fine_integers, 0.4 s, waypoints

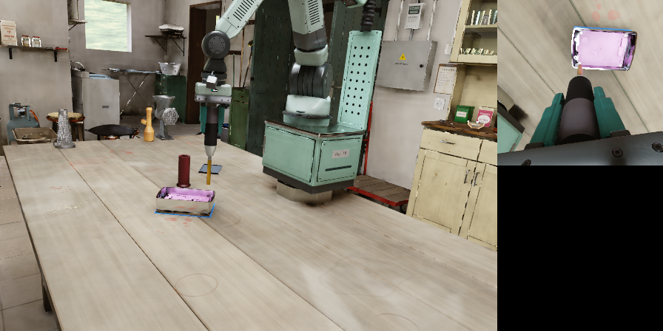R 351 -49 233, 0 0 -100, 92 -40 0, 36. Camera 884 850 420, -58 -77 -27, -81 58 8
35129,-4938,23323,26237,17234,23,3638

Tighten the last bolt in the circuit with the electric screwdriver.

35048,-4925,22598,26238,17240,29,37
